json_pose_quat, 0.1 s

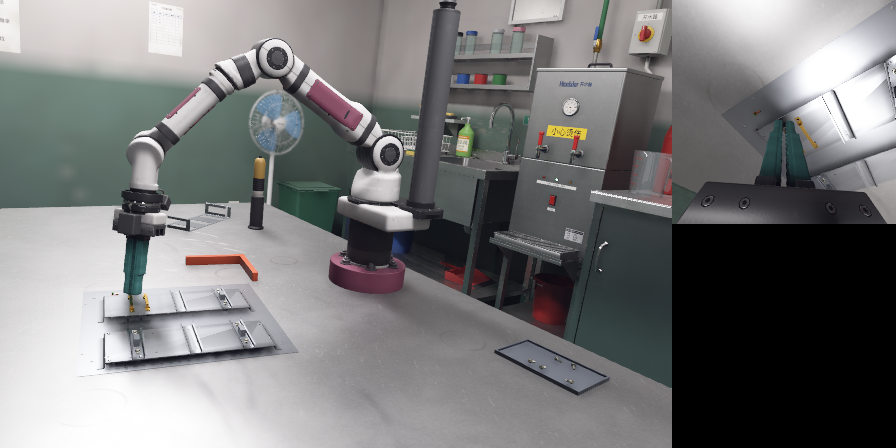R 494 -47 27, 11 10 -99, -67 74 0, 4. Camera 711 862 376, -57 -79 -22, -82 56 10
{"arm": {"position": [0.494, -0.047, 0.027], "rotation": [0.071, -0.358, 0.931, 0.027], "gripper": 0.004}}

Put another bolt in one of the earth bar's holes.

{"arm": {"gripper": 0.019}}
